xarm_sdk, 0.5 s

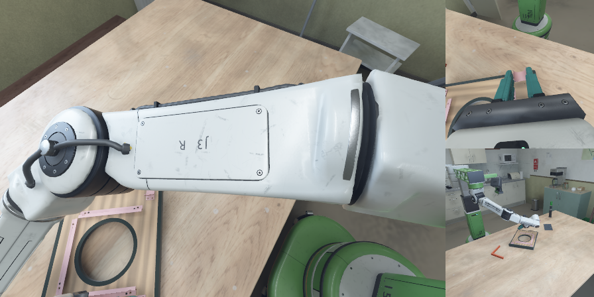R 564 329 74, -63 -51 -59, -62 78 0, 28. Base. Head -57 63. Camera 476 142 543, 24 -38 -89, -84 -54 0
arm.set_servo_cartesian([564.4, 328.6, 74.2, 179.7, -54.2, -141.1])
arm.set_gripper_position(250)
base.move(0.0, 0.0, 0.0)
head.move(-57.3, 63.3)

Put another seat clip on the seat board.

arm.set_servo_cartesian([553.6, 343.4, 61.5, 181.9, -52.3, -142.9])
arm.set_gripper_position(211)
